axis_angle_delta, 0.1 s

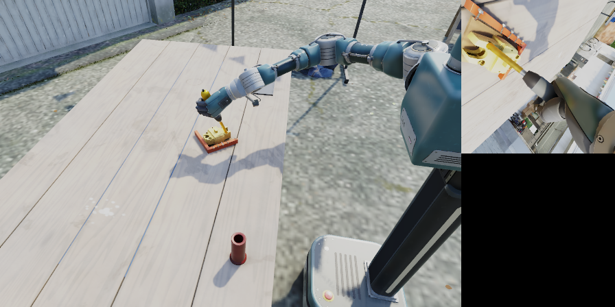R 723 -201 914, 87 -38 -31, 23 88 -43, 0, tips 13 46 122, 17 53 124, 6 40 74, -10 39 71, -23 37 69. Base. Camera 422 677 1538, 15 -71 -69, -98 -20 -1

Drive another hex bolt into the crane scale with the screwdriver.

position: -0.2 -0.1 -1.6; rotation: -0.97 -0.09 -0.23 1.8; gripper: 0.0; thumb: 0.6 2.7 -1.5; index: 0.6 -2.8 -1.7; middle: 0.1 0.1 -0.4; ring: 0.0 0.1 -0.5; little: 0.2 0.2 -0.9
base: 0.0 0.0 0.0
